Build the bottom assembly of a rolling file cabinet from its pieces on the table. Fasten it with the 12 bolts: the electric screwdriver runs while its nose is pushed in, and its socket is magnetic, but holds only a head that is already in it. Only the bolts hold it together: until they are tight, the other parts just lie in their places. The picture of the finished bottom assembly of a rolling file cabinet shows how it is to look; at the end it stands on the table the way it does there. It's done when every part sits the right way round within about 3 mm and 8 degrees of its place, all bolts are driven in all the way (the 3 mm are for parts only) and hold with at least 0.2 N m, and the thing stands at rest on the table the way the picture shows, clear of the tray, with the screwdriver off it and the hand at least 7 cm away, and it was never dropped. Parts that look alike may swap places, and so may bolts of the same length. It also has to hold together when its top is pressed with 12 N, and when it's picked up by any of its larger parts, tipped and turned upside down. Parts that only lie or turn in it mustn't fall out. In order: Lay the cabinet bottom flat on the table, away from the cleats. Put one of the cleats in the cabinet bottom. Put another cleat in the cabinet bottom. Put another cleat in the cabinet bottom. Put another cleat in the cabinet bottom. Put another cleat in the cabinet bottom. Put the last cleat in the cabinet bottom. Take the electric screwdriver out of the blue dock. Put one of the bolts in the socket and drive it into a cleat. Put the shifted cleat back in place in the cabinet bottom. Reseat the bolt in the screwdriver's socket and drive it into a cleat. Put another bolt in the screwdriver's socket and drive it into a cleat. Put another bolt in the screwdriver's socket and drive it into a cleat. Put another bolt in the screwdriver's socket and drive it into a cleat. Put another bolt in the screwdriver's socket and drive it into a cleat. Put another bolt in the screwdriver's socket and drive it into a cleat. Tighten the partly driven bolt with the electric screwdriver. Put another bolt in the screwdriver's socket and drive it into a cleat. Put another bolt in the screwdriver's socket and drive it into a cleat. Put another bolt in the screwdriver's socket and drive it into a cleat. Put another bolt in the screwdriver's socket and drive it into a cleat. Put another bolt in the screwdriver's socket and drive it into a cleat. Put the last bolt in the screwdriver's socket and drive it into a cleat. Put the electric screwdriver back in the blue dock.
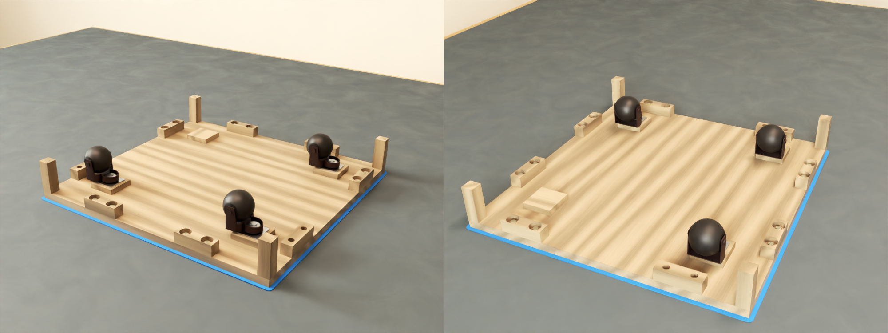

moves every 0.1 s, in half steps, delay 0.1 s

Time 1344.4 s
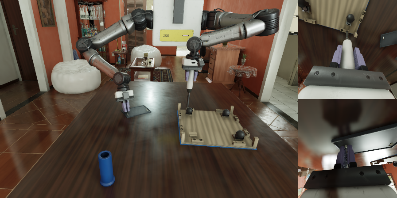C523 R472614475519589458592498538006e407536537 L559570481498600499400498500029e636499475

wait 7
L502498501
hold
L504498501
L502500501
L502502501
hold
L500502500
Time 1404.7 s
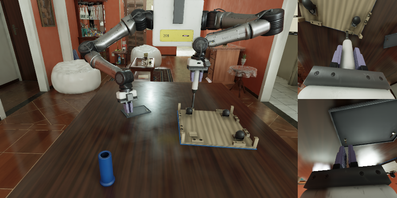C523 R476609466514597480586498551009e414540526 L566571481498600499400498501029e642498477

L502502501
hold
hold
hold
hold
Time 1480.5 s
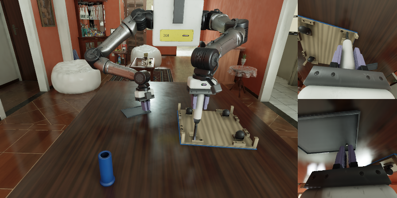C523 R499612479515597481582498557009e423550522 L552575408497600498400497500029e601509470

R502494501493490496500
R504494501493488496500 Le498498499
R504494499496488494500e495500509
R504494499496488494500
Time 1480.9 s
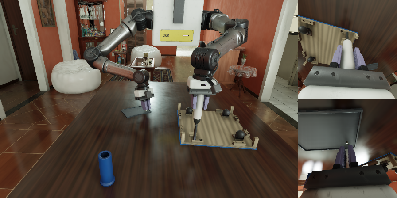C523 R500611479519596478578499562009e421548522 L552575408497600498400497500029e601509470

R504496501493490496500
R504494501493490496500
R502496501495490496500
hold
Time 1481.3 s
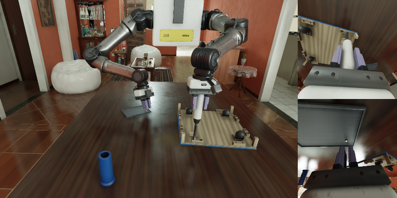C523 R500610478525594476573499568009e420548524 L552575408497600498400497500029e601508470

hold
hold
hold
hold
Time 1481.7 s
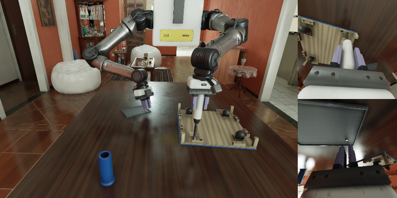C523 R500610478526593475571499570009e419548524 L552575408497600498400497500029e601508470

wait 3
L501506503
L501498503
L502488501
L500480500
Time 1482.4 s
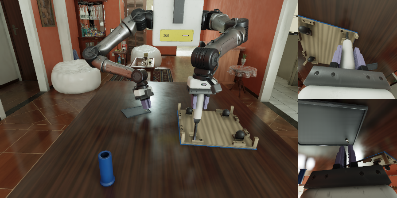C523 R500610478526593475571499570009e419548524 L552574408497600498400497500029e601508470

L499468497
L499462497
L499466497
R500500500 L500480500
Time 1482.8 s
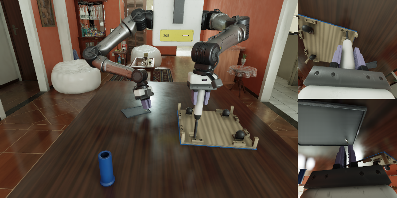C523 R500610478526593475571499570009e419548524 L552569408498600498400498500029e602505470

hold
hold
hold
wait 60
R500502500499498497500
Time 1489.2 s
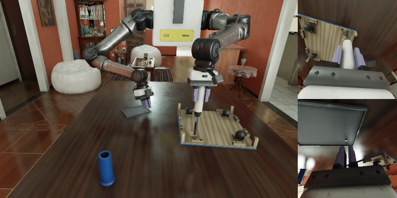C523 R500610478526593475571499570009e419548524 L552567408498600498400498500029e603504470

R502504501497494497500
R502506501497492497500
R504504501497492497500
R504504501497494497500
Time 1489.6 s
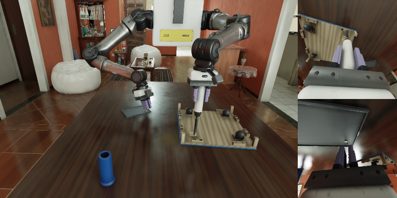C523 R501610479529592475568499573009e419547525 L552567408498600499400498500029e603504470

R504504501497492497500
R502504501497492497500
R502504501497494497500
R502502501497496497500
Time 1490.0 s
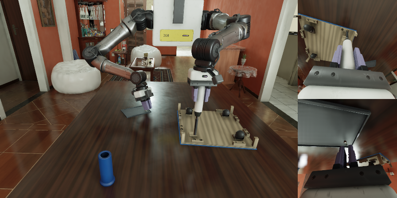C523 R501611479532591474564499577009e419547525 L552567408498600499400498500029e603504470

hold
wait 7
R500502500
R499508497
R499512497
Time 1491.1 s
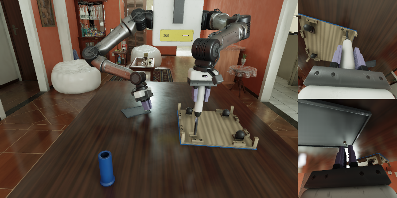C523 R502612479534590474563499577009e418547526 L552567408498600498400498500029e603504470

R501512498
R502508501
R500504500
hold
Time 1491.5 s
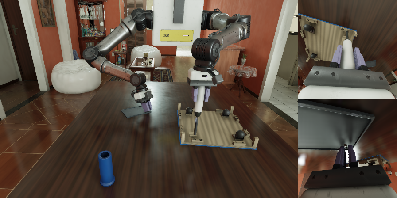C523 R502614479534590474563499577009e419548526 L552567408498600498400498500029e603504470

R500502500500500500491
hold
hold
hold
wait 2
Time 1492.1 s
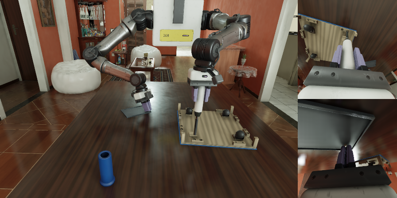C523 R502614479534590474563499577002e419548526 L552567408498600498400498500029e603504470

hold
hold
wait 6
R500494500
R500480500
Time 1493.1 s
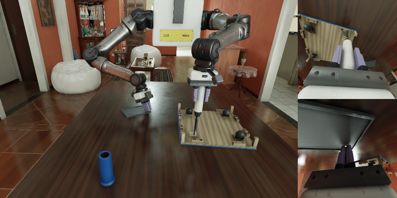C523 R502614479534590474563499577002e419548526 L552567408498600498400498500029e603504470

R499470497
R499470497
R499480497
hold
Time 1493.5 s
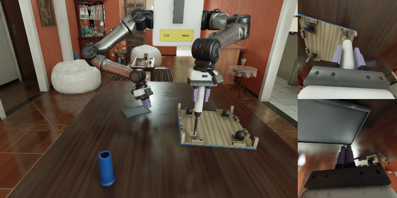C523 R501608479534590474563499577002e418546526 L552567408498600498400498500029e603504470

hold
R500500500
hold
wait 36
R501496496504506501500
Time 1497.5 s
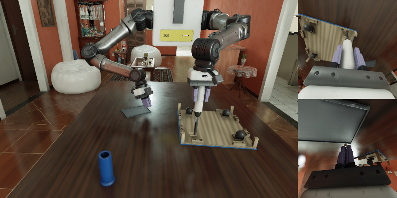C523 R501608479534590474563499577002e417546525 L552567408498600498400498500029e603504470

R504492489508518507500
R505488480513532511500
R505486474520544515500
R503484472524552517500
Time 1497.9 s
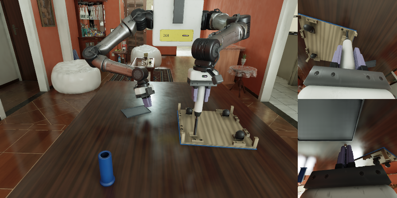C523 R502606476525594476575497566002e420547523 L552567408498600498400498500029e602504470

R502482471526554515500
R498484474529556514500
R498484476530556512500
R499484478531556509500
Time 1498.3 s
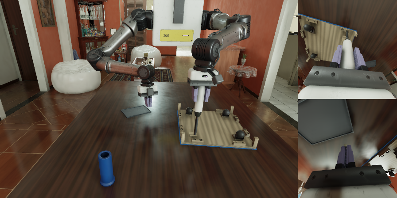C523 R503602471508599489595496532002e428550515 L552567408498600498400498500029e603504470

R501486477530556504500
R500490477531556502500
R501490477532554498500
R501490479532554494500 L500486500
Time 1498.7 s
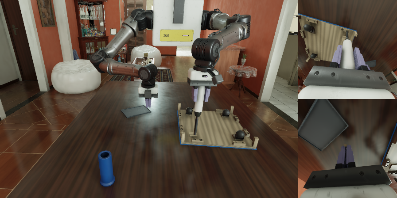C523 R503599466504600509600497491002e435551509 L552567408498600498400498500029e603504470

R502492482530556491500 L502464501
R501494484529556489500 L499438502e511460498
R501494484526554486500e510518508 L497420503
R501494484525556483500 L487418513e511448499
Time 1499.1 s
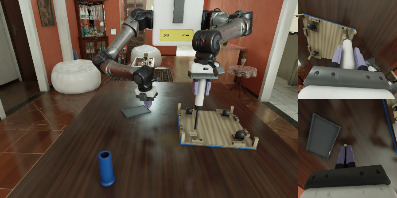C523 R504597462518595526588496453002e439552507 L552559408498600498400498500029e604500470

R505496487525556481500e500522517 L472436531500502500500
R506492487522556478500 L455454550500506500500e506464502
R506498487519556477500 L442482565502506501500
R508494488517554474500 L432490574502506501500
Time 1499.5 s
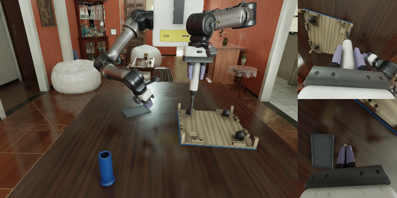C523 R505596459543586530562496421002e439557510 L546547415498600498400498503029e606492469

R509494486516554472500 L426500578500508500500
R509496486512556470500 L426502578500508500500e475488500
R509500486508558471500 L427502576500506500500
R511502487504556470500 L427500576500506500500
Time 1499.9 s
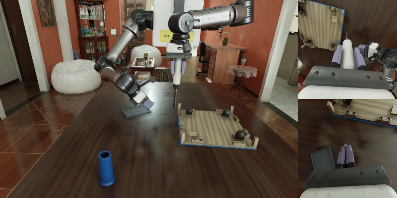C523 R507594455568572516526497403002e437562518 L531547431497600499400497508029e603490470

R513504486502554469500 L428500579502508501500
R512502485501548473500 L433492576502508501500
R508502488501538479500e510532546 L440492568500506500500e458488505
R505500491501526485500 L452496553500504500500
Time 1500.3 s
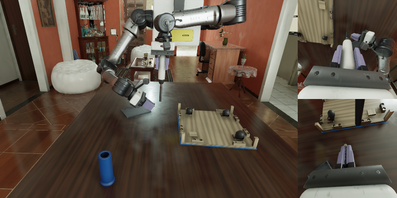C523 R509595452582557490489498401002e437567530 L517547447497600499401497513029e595489470

L471504530
L488508511
hold
hold
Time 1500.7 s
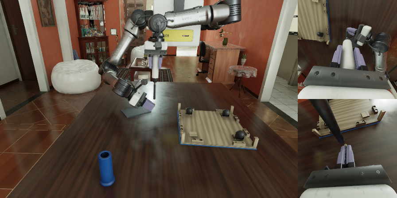C523 R509595451583553483481498402002e438570534 L512548453497600499401497514029e590488471

hold
hold
L500498500
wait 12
L501506498
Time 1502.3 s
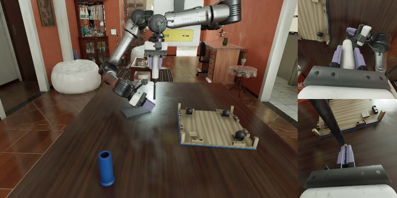C523 R509595451583553483481498402002e438570534 L512548453497600499401497514029e590489471

L503514499
L503522499
L501520498
L499514497
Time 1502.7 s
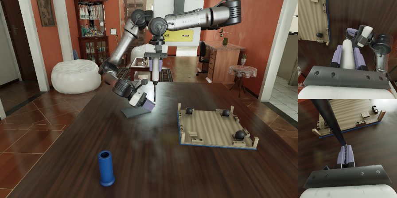C523 R509595452583553483481498402002e438570534 L512551453497600499401497514029e590490471

R501498498
hold
hold
R500500500
hold
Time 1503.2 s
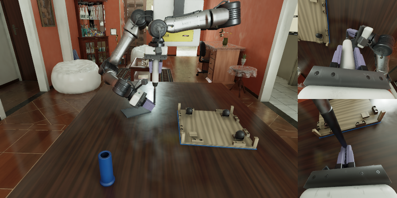C523 R509595451583553483481498402002e438570534 L512552453497600499401497514029e590491471

hold
L501498498
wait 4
L500500500
L503502499
L503504497
hold
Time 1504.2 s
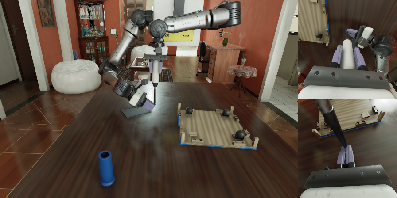C523 R509595451583553483481498402002e438570534 L512553452497600499401497514029e590492471

R500500500500498500500
R501498498500494500500 L500500500
R500498500500490500500 L500500500498502499500
R500498500500490500500
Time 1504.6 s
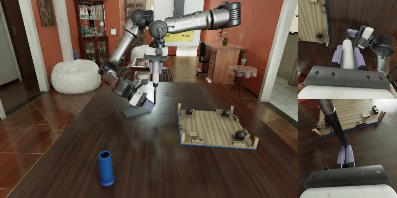C523 R509595451583553485483498401002e438570533 L513553452497600500401497514029e590492470

R500500500501498498500
R499500502501506498500
R499498502498512499500
R499498502500512500500
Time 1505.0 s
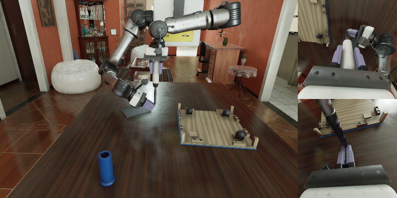C523 R509595451584552486485499401002e438570533 L513553452497600499401497515029e590492471

R500498500500512500500
R500500500500512500500
hold
R499500502500498500500
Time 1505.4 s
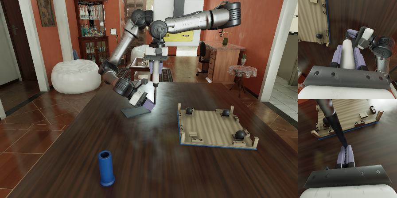C523 R509595451582553479476499403002e438571536 L513553452497600500401497515029e590492470

R500500500500492500500
R501498498498490499500
R502500501498492499500
R501500503500496500500
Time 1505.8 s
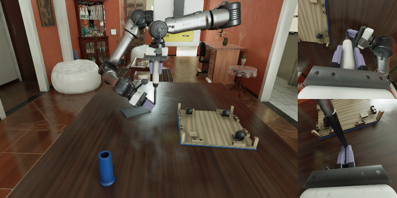C523 R509595451583553481479498402002e438570535 L513553452497600500401497514029e590492470

hold
L499498497
hold
hold
hold
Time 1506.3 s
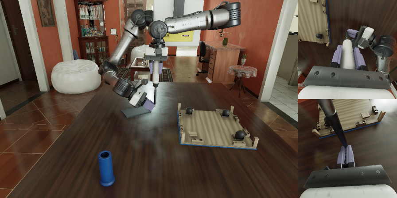C523 R509595452583553483481498402002e438570534 L513553452498600500401498515029e590492471

hold
hold
hold
R500500500
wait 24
R500500500500500500514
R500500500500500500508
hold
hold
hold
hold
R487496502
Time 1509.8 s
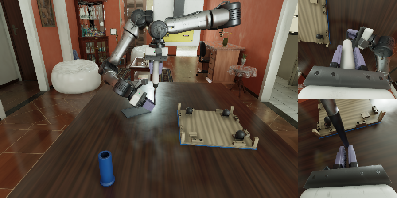C523 R509595452583553483481498402009e438570534 L513553452497600499401498514029e590492471

R466490507
R443472512
R430448514
R428428511 L507498492500498500500
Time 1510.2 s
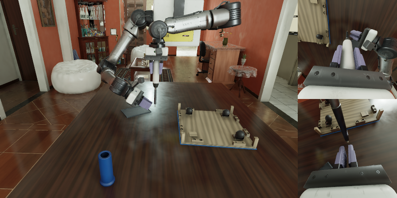C523 R503593453583553483481498402009e433568537 L513553452497600499401498514029e590492471

R433422509 L522498474
R445430506 L543498454500496500500e531496496
R458446505e472472507 L561496439500494500500
R474466502 L573498430500494500500e547498497
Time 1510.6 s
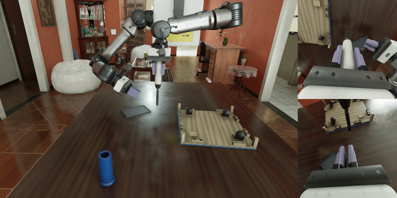C523 R490578455583553483480498402009e423559540 L517553447497600499401497513029e593492470

Re492502499 L575502431500494500500
R498494499 L573498430500494500500
L572500427500494500500
L575510431500494500500
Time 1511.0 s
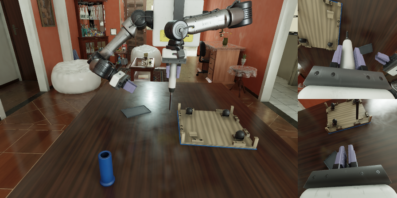C523 R486573456583553483481498402009e420557540 L531553433497600499400497509029e602491469

L575502435498494499500
L576502433498494499500
L575498431500492500500
R500500500 L568502437
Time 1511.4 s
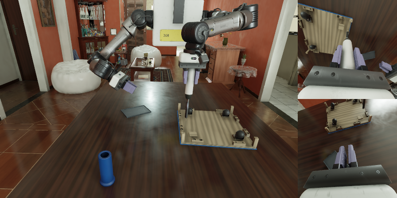C523 R486574456583553483481498402009e420558540 L547555419497600498400497504029e609494470

L556510447500496500500
L538530464
L519550481498498499500
L504558493
